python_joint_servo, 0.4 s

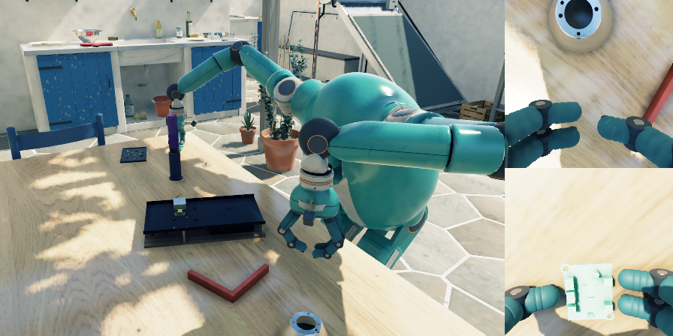R joints 79 119 -90 86 120 -56 -74, 337 -665 0, 0 0 -100, 62 78 0, 46, tips 0 -32 130, 12 31 130, -12 31 130. L joints 110 97 -72 116 -76 89 -4, 455 331 132, 0 0 -100, 65 -76 0, 13, tips 0 16 130, 12 -14 131, -12 -15 131. Torso joints 351. Base. Camera 895 831 590, -48 -78 -39, -86 52 1
right.servo_j([1.376, 2.074, -1.576, 1.494, 2.099, -0.986, -1.287])
right.gripper.move(0.046)
right.move_thumb(0.000, -0.032, 0.130)
right.move_index(0.012, 0.031, 0.130)
right.move_middle(-0.012, 0.031, 0.130)
left.servo_j([1.926, 1.688, -1.256, 2.016, -1.329, 1.558, -0.073])
left.gripper.move(0.013)
left.move_thumb(0.000, 0.016, 0.130)
left.move_index(0.012, -0.014, 0.131)
left.move_middle(-0.012, -0.015, 0.131)
torso.move(0.351)
base.move(0.000, 0.000, 0.000)

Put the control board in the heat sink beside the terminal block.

right.servo_j([1.376, 2.074, -1.575, 1.494, 2.097, -0.987, -1.286])
right.gripper.move(0.038)
right.move_thumb(0.000, -0.029, 0.130)
right.move_index(0.012, 0.026, 0.130)
right.move_middle(-0.012, 0.026, 0.130)
left.move_thumb(0.000, 0.015, 0.130)
